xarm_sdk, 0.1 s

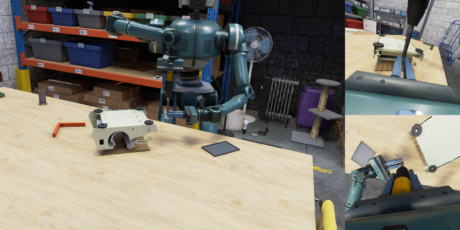R 464 -129 262, 0 0 -100, 0 -100 0, 35. L 465 -120 132, 8 -100 -2, -100 -8 0, 7. Base. Camera 1680 -133 579, -94 2 -35, 0 100 6
right.set_servo_cartesian([464.1, -128.7, 261.9, 180.0, -0.1, -0.3])
right.set_gripper_position(268)
left.set_servo_cartesian([464.7, -119.7, 132.1, -176.8, -89.1, -88.6])
left.set_gripper_position(55)
base.move(0.0, 0.0, 0.0)

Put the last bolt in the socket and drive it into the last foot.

right.set_servo_cartesian([464.1, -128.7, 261.8, 180.0, 0.1, -0.3])
right.set_gripper_position(1)
left.set_servo_cartesian([464.6, -119.5, 133.1, -174.4, -89.3, -90.9])
left.set_gripper_position(66)
